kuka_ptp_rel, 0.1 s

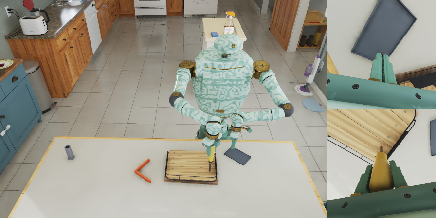R joints 91 16 -84 65 118 -109 39, 586 -96 201, 1 1 -100, -71 70 0, 34. L joints 72 28 -98 115 74 -96 13, 400 66 59, 25 -6 -97, 91 -31 26, 2. Torso joints 322. Base. Camera 1642 -248 1305, -79 -8 -60, -7 100 -4

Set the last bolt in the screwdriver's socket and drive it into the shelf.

R: GRIP(0.3)
L: PTP_REL {A1 0.04, A2 -0.06, A3 -1.54, A4 0.62, A5 -7.12, A6 1.02, A7 -4.55}
L: GRIP(2.9)
